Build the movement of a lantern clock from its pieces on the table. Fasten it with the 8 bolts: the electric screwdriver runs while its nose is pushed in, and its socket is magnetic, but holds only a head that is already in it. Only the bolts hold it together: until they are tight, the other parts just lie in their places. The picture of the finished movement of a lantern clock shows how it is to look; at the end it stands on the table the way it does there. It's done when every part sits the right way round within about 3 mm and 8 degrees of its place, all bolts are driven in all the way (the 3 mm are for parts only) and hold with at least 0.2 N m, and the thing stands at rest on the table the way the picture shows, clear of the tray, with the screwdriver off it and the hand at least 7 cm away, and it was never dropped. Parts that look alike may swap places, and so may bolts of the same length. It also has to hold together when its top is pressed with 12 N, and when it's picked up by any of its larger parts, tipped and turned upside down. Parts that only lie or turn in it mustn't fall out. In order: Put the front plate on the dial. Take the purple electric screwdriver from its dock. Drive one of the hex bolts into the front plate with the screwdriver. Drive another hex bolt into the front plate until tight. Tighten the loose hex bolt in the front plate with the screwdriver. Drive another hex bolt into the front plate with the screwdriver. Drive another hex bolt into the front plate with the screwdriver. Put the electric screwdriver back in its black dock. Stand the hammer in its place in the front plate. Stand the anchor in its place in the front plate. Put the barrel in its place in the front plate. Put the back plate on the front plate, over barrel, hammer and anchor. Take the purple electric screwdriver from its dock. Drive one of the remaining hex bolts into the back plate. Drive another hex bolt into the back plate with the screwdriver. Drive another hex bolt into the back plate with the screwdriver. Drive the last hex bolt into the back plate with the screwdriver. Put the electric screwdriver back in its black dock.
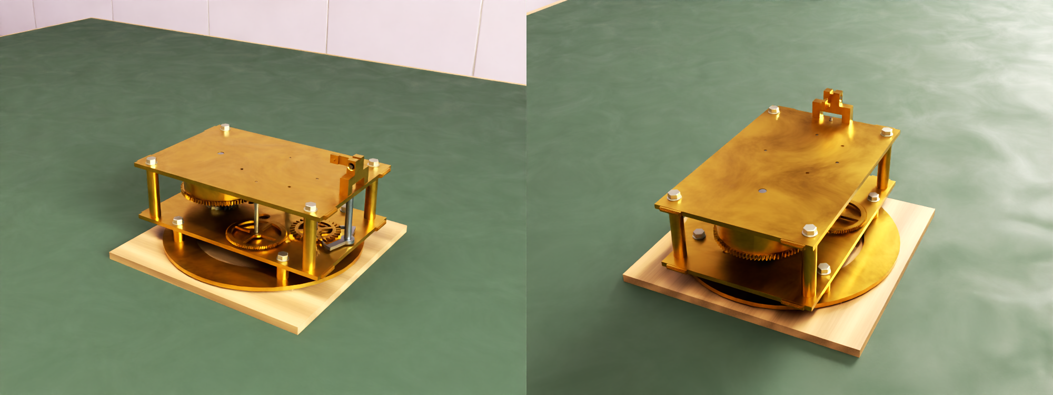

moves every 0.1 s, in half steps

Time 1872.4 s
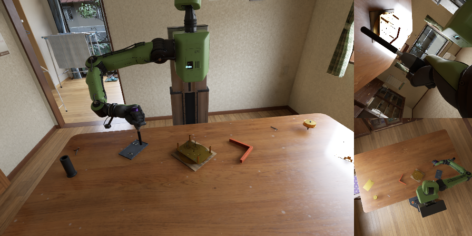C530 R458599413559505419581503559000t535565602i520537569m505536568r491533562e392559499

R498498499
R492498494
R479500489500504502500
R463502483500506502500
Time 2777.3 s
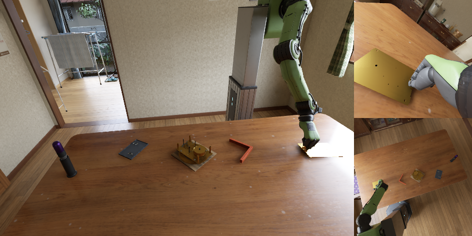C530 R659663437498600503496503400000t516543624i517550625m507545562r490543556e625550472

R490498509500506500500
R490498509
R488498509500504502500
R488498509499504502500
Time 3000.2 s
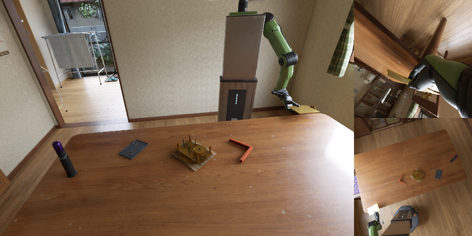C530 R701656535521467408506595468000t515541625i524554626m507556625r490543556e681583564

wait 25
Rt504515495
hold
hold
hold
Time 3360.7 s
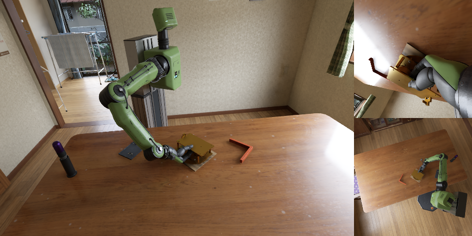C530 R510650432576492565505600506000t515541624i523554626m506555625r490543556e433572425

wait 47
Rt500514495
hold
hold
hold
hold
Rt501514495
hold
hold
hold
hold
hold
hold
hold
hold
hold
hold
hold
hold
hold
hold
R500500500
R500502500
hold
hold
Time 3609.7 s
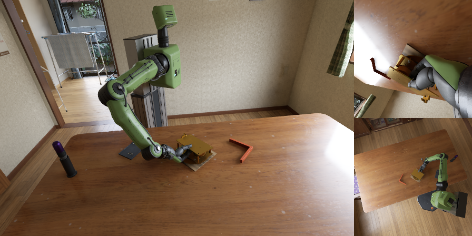C530 R509648431576492564505600506000t515541625i524554626m507555625r490543556e433569425

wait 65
Rt501513495
hold
hold
hold
hold
hold
hold
hold
hold
hold
hold
hold
hold
hold
hold
hold
hold
hold
hold
hold
hold
Rt502513495
hold
hold
hold
hold
hold
hold
hold
hold
hold
hold
hold
hold
hold
hold
hold
hold
hold
hold
hold
Rm499492496
hold
hold
hold
hold
hold
hold
hold
hold
hold
hold
hold
hold
hold
hold
hold
hold
hold
hold
hold
hold
hold
hold
hold
hold
hold
hold
hold
hold
hold
hold
hold
hold
hold
hold
hold
hold
hold
hold
hold
hold
hold
hold
hold
R500496500
R500492500
R498486500
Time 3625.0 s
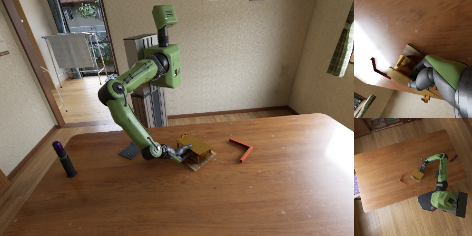C530 R509647431576492565505600506000t515541625i524554626m507555625r490543556e433569425

R499482502
R499480502
R500478502
R500478502
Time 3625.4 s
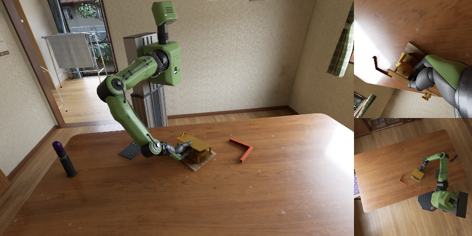C530 R509643431576493565505600505000t515540625i524553626m507555625r490543556e433565425

R500480502
R500486502i499493497
R500492502
hold
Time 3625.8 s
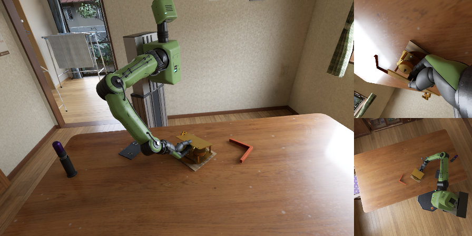C530 R509642431576492565505600506000t515540625i524553625m507555625r490543556e433563425

hold
hold
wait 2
R498496500
hold
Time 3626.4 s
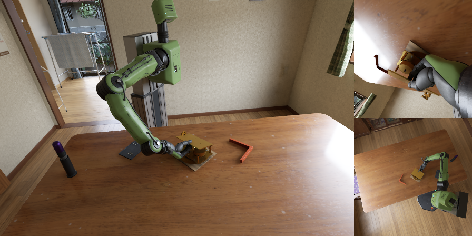C530 R509641431576492565505600505000t515540625i525553625m507555625r490543556e433563425

hold
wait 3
Rt503514495
hold
hold
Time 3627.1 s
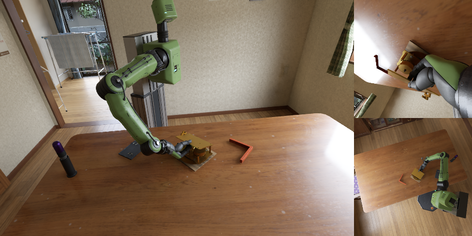C530 R508641431576493565505600505000t516540625i525553625m507555625r490543556e433562425

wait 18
Rt503514495
hold
hold
hold
hold
hold
hold
hold
hold
hold
hold
hold
hold
hold
hold
Rt504514495
hold
hold
hold
Rt503515495
hold
hold
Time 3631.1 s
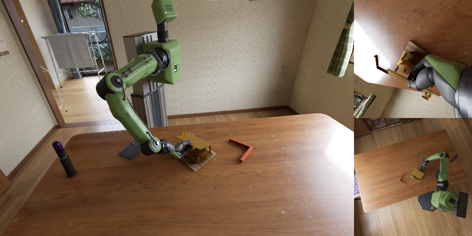C530 R508641431576493565505600505000t516540625i525554626m507555625r490543556e433562425

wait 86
R500496502500498498500
R501494504
R503494505500496498500
R505494505498496499500
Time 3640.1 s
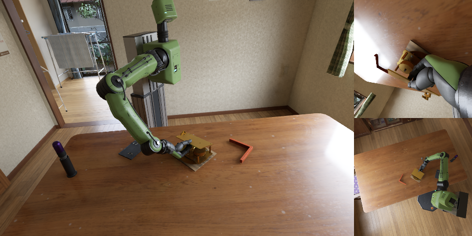C530 R509641431575493566506600505000t516540625i525554626m507555625r490543556e433562425

hold
R503496503498498499500
hold
hold
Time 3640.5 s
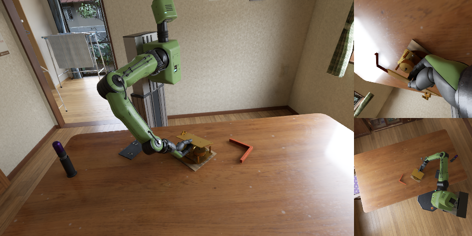C530 R509641432574494567506600503000t516540625i525554626m507555625r490543556e434561424

hold
hold
hold
hold
hold
hold
hold
hold
hold
hold
hold
hold
hold
hold
hold
hold
hold
hold
hold
hold
hold
hold
hold
hold
hold
Rt503515494
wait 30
Rt502515495
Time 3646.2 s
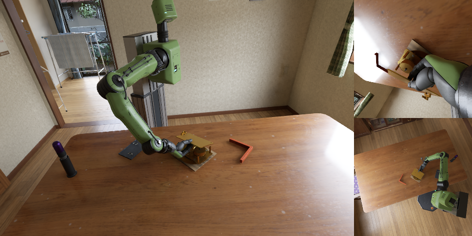C530 R509641432574494567506600503000t516540625i525554626m507555625r490543556e434561424

hold
hold
Rm498491495
hold
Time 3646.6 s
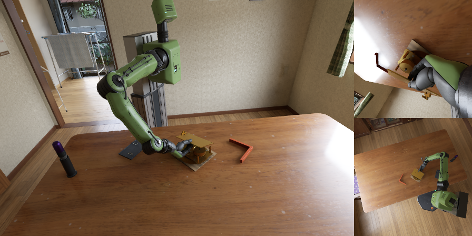C530 R509641432574494567506600503000t515540625i525554626m507556625r490543556e434561424

hold
Rm500491496
hold
hold
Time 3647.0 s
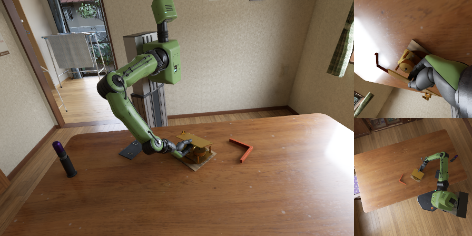C530 R509641432574494567506600503000t516540625i525554626m507556625r490543556e434561424

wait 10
Rt503515494
hold
R500500500
R500504500
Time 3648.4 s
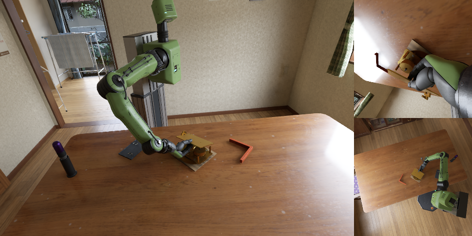C530 R509641432574494567506600502000t516540625i525554626m507556625r490543556e434561424

R500510502
R500516502
R500518502
R500518502
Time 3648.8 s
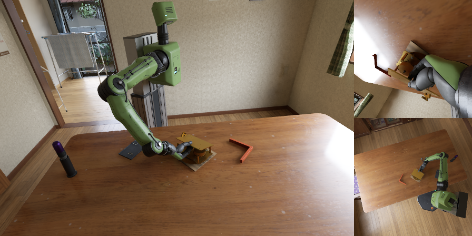C530 R509644432574494567506600503000t516541624i525554626m507555625r490543556e434565424

R500516500t502515495i497492497
R500514500
R500510500
R500506502
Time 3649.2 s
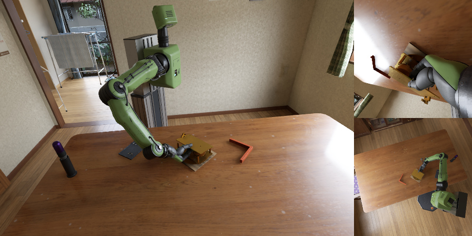C530 R509648432574493567506600503000t516541625i524555626m507554625r490543556e434568425

hold
R499498502
hold
hold
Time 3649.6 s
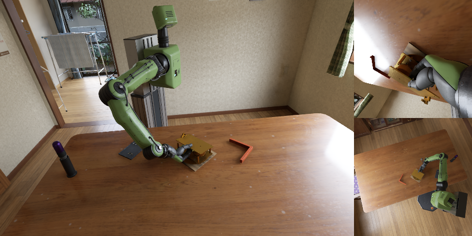C530 R509648432574493567506600503000t516541625i524555626m507554625r490543556e434569425

hold
Rt501514495
hold
hold
Rm499493496
hold
hold
hold
hold
hold
hold
Rm499493497
hold
Rt501514495
hold
hold
hold
hold
hold
hold
Rt501514495
hold
hold
hold
Rt500514495
hold
hold
hold
hold
Ri498491497
hold
hold
hold
hold
Rt500513495
Ri498490496
hold
hold
hold
Rt500514495
hold
hold
hold
hold
hold
hold
hold
Rm500494497
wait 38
Rm500495498
hold
hold
hold
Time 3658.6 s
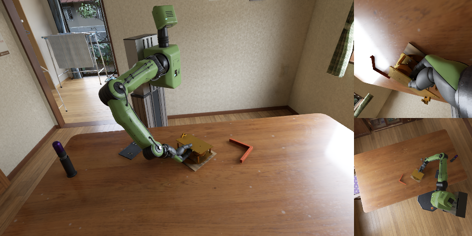C530 R509648432574493567506600503000t515541625i523555626m506555625r490543556e434569425

hold
hold
hold
hold
hold
hold
hold
hold
hold
hold
hold
hold
hold
hold
Rm499494497
hold
hold
hold
hold
hold
hold
hold
hold
hold
hold
hold
hold
hold
hold
hold
hold
Ri498490496
hold
hold
hold
hold
hold
hold
hold
hold
hold
hold
hold
hold
hold
hold
hold
hold
hold
hold
hold
hold
hold
Rm500495498
hold
hold
hold
hold
hold
hold
hold
hold
hold
hold
hold
hold
hold
hold
hold
hold
hold
hold
hold
hold
hold
Rt500513495
hold
hold
hold
hold
hold
hold
hold
hold
hold
hold
hold
hold
hold
hold
hold
hold
hold
hold
Rm499494497
hold
hold
hold
hold
hold
hold
hold
hold
hold
hold
hold
hold
hold
hold
hold
hold
hold
hold
Rt499513495
hold
hold
Rt500513495
hold
hold
hold
Ri498489496
hold
Rm500495498
hold
hold
hold
hold
hold
hold
hold
hold
hold
hold
hold
hold
hold
hold
hold
hold
hold
hold
hold
hold
hold
hold
hold
R502498500i497489495
hold
hold
R500498500
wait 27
Ri499490496
hold
hold
Ri497489496
hold
hold
hold
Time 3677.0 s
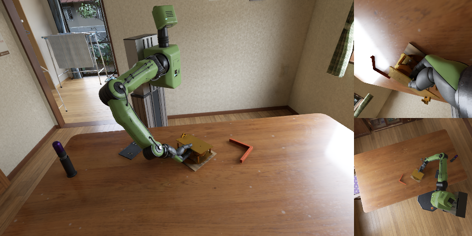C530 R509648432574493567506600503000t515541624i523554626m506554625r490543556e434569424

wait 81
Rt501513495
hold
hold
hold
hold
hold
hold
hold
hold
hold
hold
hold
hold
hold
hold
hold
hold
hold
hold
hold
hold
hold
hold
hold
hold
hold
hold
hold
hold
hold
hold
hold
hold
hold
hold
hold
hold
hold
hold
hold
hold
hold
hold
hold
Ri498488495
hold
hold
Rt500513495
hold
hold
hold
hold
hold
hold
hold
hold
hold
hold
hold
hold
hold
hold
hold
hold
hold
hold
hold
hold
hold
hold
hold
hold
hold
hold
hold
hold
hold
hold
hold
hold
hold
hold
hold
hold
hold
hold
hold
hold
hold
hold
hold
hold
hold
hold
hold
hold
hold
hold
hold
hold
hold
hold
hold
hold
hold
hold
hold
hold
hold
hold
hold
hold
Rt501514496
hold
hold
hold
hold
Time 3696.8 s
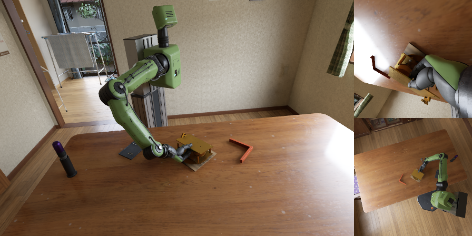C530 R509648432574493567506600503000t515541625i524554626m506554625r490543556e434569424

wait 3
Rt500514495
R502498500
R501498498
hold
R500498498
hold
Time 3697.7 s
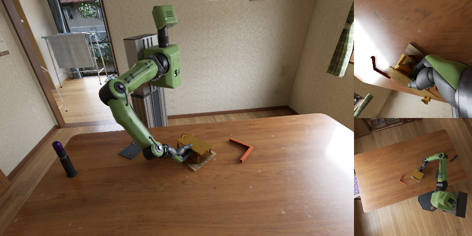C530 R509647431574494567506600503000t515541625i524554626m506554625r490543556e434568424

hold
hold
hold
hold
Rt501514495
hold
hold
hold
hold
hold
hold
hold
hold
hold
hold
hold
hold
hold
hold
hold
hold
hold
hold
hold
hold
hold
hold
hold
hold
hold
hold
hold
hold
hold
hold
hold
hold
hold
hold
hold
hold
hold
hold
hold
hold
Rt500514494
hold
hold
Rm500496498
hold
hold
hold
hold
hold
hold
hold
hold
Rt501514495
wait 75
Ri497489496
hold
hold
hold
hold
hold
hold
hold
hold
hold
hold
hold
hold
hold
hold
hold
hold
hold
hold
hold
hold
hold
hold
hold
hold
hold
hold
Ri497489495
hold
hold
hold
hold
hold
hold
hold
hold
hold
hold
hold
Ri499490496
hold
hold
hold
Ri497489495
hold
hold
Ri497489496
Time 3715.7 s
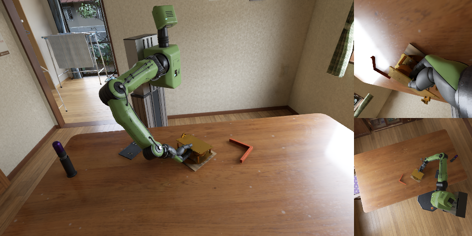C530 R509647431574494567506600503000t515541624i523554626m506554625r490543556e434568424

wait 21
R498500500
hold
R498500500
hold
hold
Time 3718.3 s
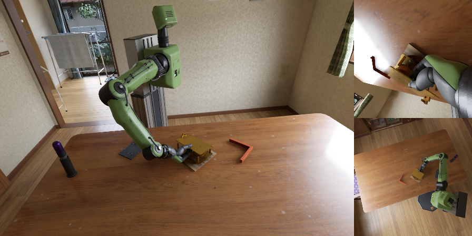C530 R509648431574493567506600503000t515541625i523554626m507554625r490543556e434569425

hold
hold
hold
hold
hold
hold
hold
hold
hold
hold
hold
hold
hold
hold
hold
Rt500514495
hold
hold
hold
hold
hold
hold
hold
hold
hold
hold
hold
Rt501513495
hold
hold
hold
Ri498490496
hold
hold
hold
hold
hold
hold
hold
hold
hold
hold
hold
hold
hold
hold
hold
hold
hold
hold
hold
hold
hold
hold
Rt501513496
hold
hold
hold
Rt501513495
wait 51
Ri499490496
hold
hold
hold
hold
hold
hold
hold
hold
hold
hold
hold
hold
Ri497490496
hold
hold
hold
hold
hold
hold
hold
hold
hold
hold
hold
hold
hold
hold
hold
hold
hold
hold
hold
hold
hold
hold
hold
hold
hold
Ri497489495
hold
hold
Ri497489496
hold
hold
hold
hold
hold
hold
hold
hold
hold
hold
hold
hold
hold
hold
hold
hold
hold
hold
hold
hold
hold
hold
hold
hold
hold
hold
hold
hold
hold
hold
hold
hold
hold
hold
hold
hold
hold
hold
hold
hold
hold
hold
hold
R500500500
R500504500
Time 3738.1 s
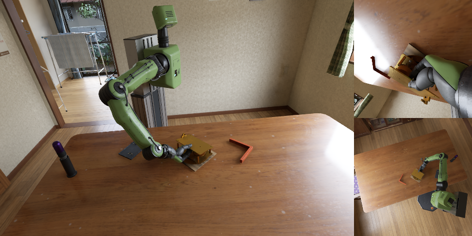C530 R509648431574494567506600503000t515541625i524554626m507554625r490543556e434569425

R500510502
R500512502
R500508500
hold
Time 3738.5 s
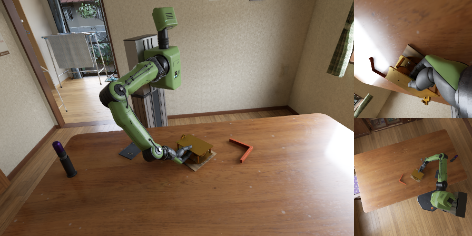C530 R509650431574493567506600503000t515541624i523554626m507555625r490543556e434571425

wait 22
Rt502513496
hold
hold
hold
R502500501
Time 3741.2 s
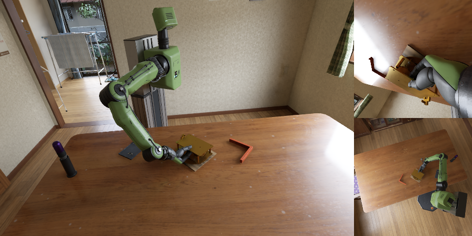C530 R509650431574494567506600503000t515541625i523554626m507555625r490543556e434571425

hold
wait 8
Rt501512495
hold
hold
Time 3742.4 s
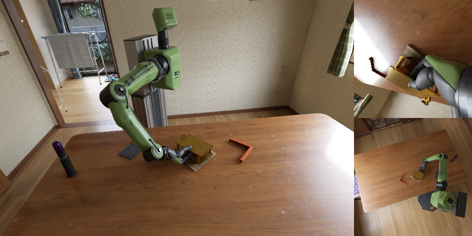C530 R509650431574493567506600503000t515541624i523554626m507555625r490543556e434571425

hold
hold
hold
hold
hold
hold
hold
hold
hold
hold
hold
hold
hold
hold
hold
hold
Ri498490496m499495498
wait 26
Ri498489496
hold
hold
hold
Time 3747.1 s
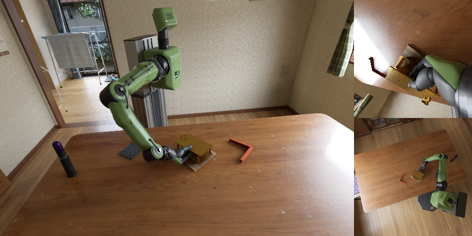C530 R509650431574493567506600503000t515540624i525553626m506554625r490543556e434571425

hold
hold
hold
hold
hold
hold
hold
Ri496490495
hold
hold
Rt501513496
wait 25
Rm500495497
hold
hold
hold
hold
hold
hold
hold
hold
hold
hold
hold
Ri499490496
hold
Ri498490496
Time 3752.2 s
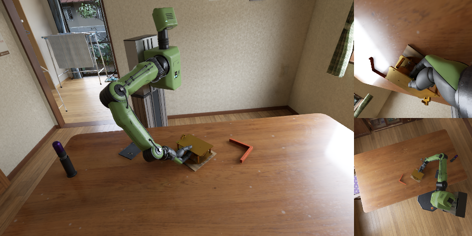C530 R509650431574493567506600503000t515541625i524553625m506554625r490543556e434571425

hold
hold
hold
hold
hold
hold
hold
hold
hold
hold
hold
Rm500495498
hold
Rt501513495
hold
hold
hold
hold
hold
hold
hold
hold
hold
hold
hold
hold
hold
hold
hold
hold
hold
Rm499494497
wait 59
R502500500
R501500498498498500500
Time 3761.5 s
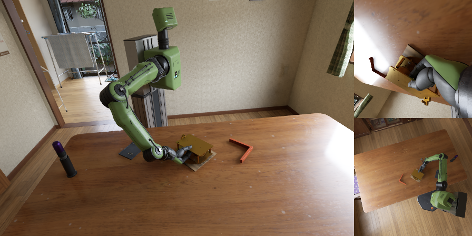C530 R509650431574493567506600503000t515541624i523554625m506554625r490543556e434571425

R500498498499496502500
R498500500499496502500
R499500502498496500500
R499498502498496500500
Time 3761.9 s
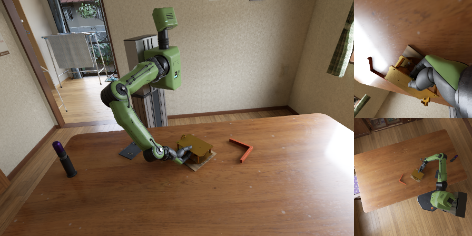C530 R509650431572495569505600502000t515541624i523554625m506554625r490543556e436570424

hold
hold
hold
hold
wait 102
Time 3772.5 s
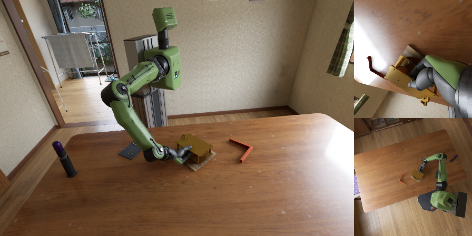C530 R509650431571495570505600502000t515541624i523554625m506554625r490543556e436570424

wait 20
Rm500493497
hold
hold
Rm499494497
hold
Rt502512496
hold
hold
hold
hold
hold
hold
hold
hold
hold
hold
hold
hold
hold
Ri498491496
hold
hold
hold
